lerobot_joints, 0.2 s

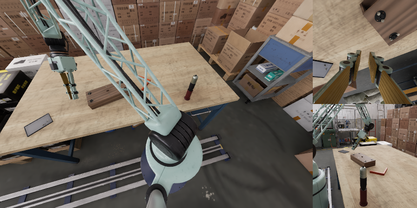R joints 8 44 95 27 70 55, 731 49 118, -34 48 -81, -94 -25 25, 22. Torso joints 9. Base. Camera 16 148 668, 29 -49 -82, -86 -51 0
{"j1.pos": 7.9, "j2.pos": 43.6, "j3.pos": 95.3, "j4.pos": 27.3, "j5.pos": 69.8, "j6.pos": 55.5, "grip.pos": 13, "t1.pos": 9.4, "forward.pos": 0.0, "left.pos": 0.0, "turn_left.pos": 0.0}

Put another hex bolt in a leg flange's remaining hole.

{"j1.pos": 2.6, "j2.pos": 42.2, "j3.pos": 96.0, "j4.pos": 26.2, "j5.pos": 63.2, "j6.pos": 60.4, "grip.pos": 13, "t1.pos": 9.4, "forward.pos": 0.1, "left.pos": 0.0, "turn_left.pos": 0.0}
